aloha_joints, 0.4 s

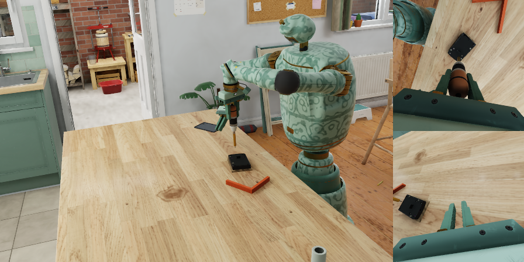R joints 76 64 -95 135 39 -60 -87, 465 -177 852, 62 34 -70, 32 -93 -18, 15. L joints 113 23 -93 96 139 -106 31, 482 55 999, -5 -7 -100, 96 26 -7, 34. Torso joints 259. Base. Camera 1096 1550 1566, -26 -89 -37, -95 31 -6
[1.976, 0.400, -1.626, 1.681, 2.422, -1.847, 0.549, 0.31, 1.324, 1.124, -1.650, 2.361, 0.675, -1.039, -1.513, 0.14, 0.259, 0.000, 0.000, 0.000]

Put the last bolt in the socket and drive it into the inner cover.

[1.967, 0.593, -1.667, 1.984, 2.302, -1.806, 0.626, 0.00, 1.463, 1.342, -1.666, 2.256, 1.242, -1.000, -1.769, 0.14, 0.259, 0.000, 0.000, 0.000]
